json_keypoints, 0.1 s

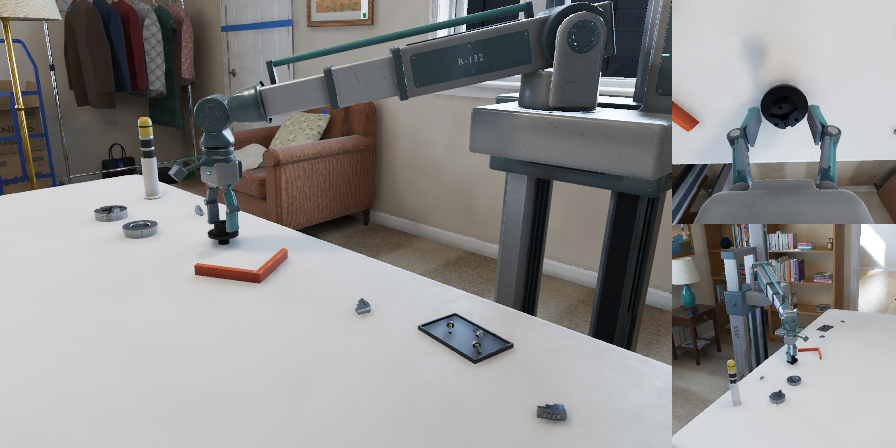R 505 -487 48, 0 0 -100, 0 -100 0, 60. Base. Camera 1106 475 405, -66 -68 -31, -72 70 0
{"arm": {"points": [505.1, -487.1, 167.9, 505.1, -446.9, 48.0, 505.1, -526.9, 47.9]}, "base": [0.0, 0.0, 0.000]}

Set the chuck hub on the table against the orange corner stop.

{"arm": {"points": [504.9, -487.0, 167.3, 505.0, -461.9, 47.4, 505.0, -511.9, 47.3]}}
